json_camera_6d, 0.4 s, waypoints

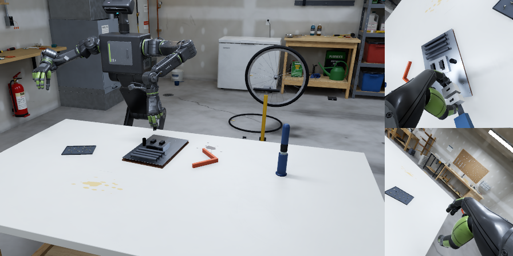R -799 -220 1824, -1 100 2, -2 2 -100, 61, tips 16 9 124, 24 84 125, 7 85 125, -10 40 66, -22 39 59. L -197 -42 1759, 11 63 77, -4 -77 63, 45, tips 15 -17 124, 23 -76 125, 6 -76 125, -10 -43 56, -21 -42 51. Base. Camera 1476, 0 -93 -36
{"right": {"position": [-0.799, -0.220, 1.824], "rotation": [1.000, 0.010, -0.024, -0.024, 0.017, -1.000], "gripper": 0.061, "thumb": [0.016, 0.009, 0.124], "index": [0.024, 0.084, 0.125], "middle": [0.007, 0.085, 0.125], "ring": [-0.010, 0.040, 0.066], "little": [-0.022, 0.039, 0.059]}, "left": {"position": [-0.197, -0.042, 1.759], "rotation": [-0.993, 0.103, 0.057, -0.044, -0.773, 0.633], "gripper": 0.045, "thumb": [0.015, -0.017, 0.124], "index": [0.023, -0.076, 0.125], "middle": [0.006, -0.076, 0.125], "ring": [-0.010, -0.043, 0.056], "little": [-0.021, -0.042, 0.051]}, "base": [0.000, 0.000, 0.000]}

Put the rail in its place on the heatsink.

{"right": {"position": [-0.799, -0.220, 1.824], "rotation": [1.000, 0.009, -0.024, -0.024, 0.017, -1.000], "gripper": 0.061, "thumb": [0.016, 0.009, 0.124], "index": [0.024, 0.085, 0.125], "middle": [0.007, 0.085, 0.125], "ring": [-0.010, 0.040, 0.065], "little": [-0.022, 0.039, 0.059]}, "left": {"position": [-0.153, -0.027, 1.744], "rotation": [-0.883, 0.305, -0.357, -0.470, -0.584, 0.662], "gripper": 0.030, "thumb": [0.016, -0.046, 0.116], "index": [0.023, -0.062, 0.122], "middle": [0.005, -0.062, 0.121], "ring": [-0.010, -0.043, 0.056], "little": [-0.021, -0.041, 0.051]}, "base": [0.000, 0.000, 0.000]}
